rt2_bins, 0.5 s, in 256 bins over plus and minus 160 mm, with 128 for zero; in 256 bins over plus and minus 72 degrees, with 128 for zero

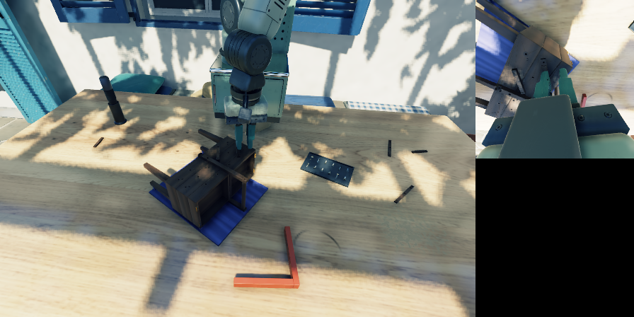R 348 18 144, 0 0 -100, -27 96 0, 18. Camera 816 60 502, -74 -9 -66, -14 99 1

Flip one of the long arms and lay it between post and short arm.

0 126 209 130 128 128 173 194
